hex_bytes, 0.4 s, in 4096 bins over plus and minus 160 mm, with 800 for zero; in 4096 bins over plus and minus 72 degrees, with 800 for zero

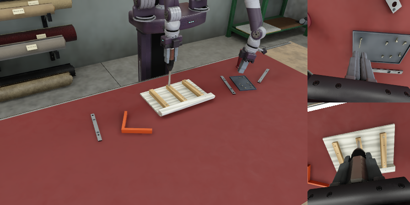R 91 599 1214, 0 100 -1, 88 0 48, 33. L 504 730 1350, -21 98 0, 4 0 -100, 6. Base. Camera 1543, 1 58 81, 100 -1 0

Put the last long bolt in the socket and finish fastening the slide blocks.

800800800800800800FF789380190B7EE8097E3EA2800800800
